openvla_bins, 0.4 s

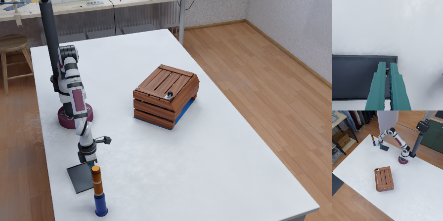R -291 267 1455, 5 83 56, 42 49 -76, 6. Camera 1144, 2 -79 -61

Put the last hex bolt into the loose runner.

159 78 147 165 105 97 0
